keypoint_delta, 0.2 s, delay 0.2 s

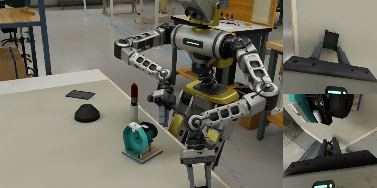R 91 576 1110, -7 64 -77, 54 67 51, 18. L 203 686 871, 9 86 -50, -98 -1 -18, 46. Base. Camera 724, 0 38 93, 100 -1 0

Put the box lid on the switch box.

L499491500506500501495500499 B500500500
